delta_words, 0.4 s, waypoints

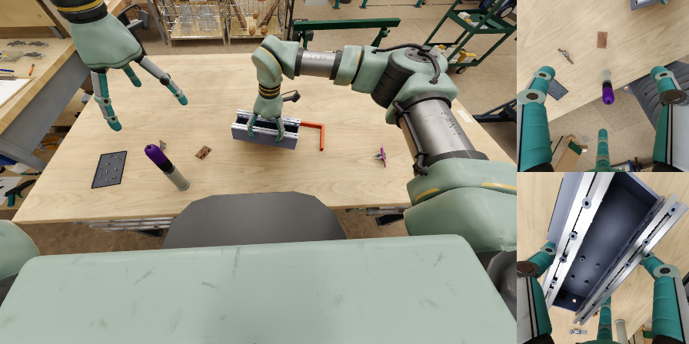R 31 463 431, 0 100 0, -22 0 -98, 106, tips 0 -75 146, 44 32 150, -44 32 150. L -252 258 327, 0 100 0, 100 0 5, 142, tips 0 82 147, 71 -41 147, -71 -41 147. Base. Camera 562, 0 87 49, 100 0 0

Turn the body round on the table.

R right 8 near 7 ccw 18 close 16t500537503i500471498m500471497 L right 0 tipaway 0
